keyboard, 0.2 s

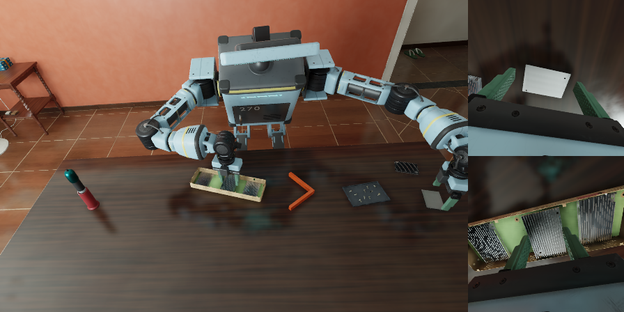R -85 847 730, 1 100 0, 95 -1 -31, 56. L 702 851 611, 0 100 0, -25 0 -97, 104. Base. Camera 887, -6 69 72, 100 8 0

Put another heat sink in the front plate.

R> f5 s1 x11
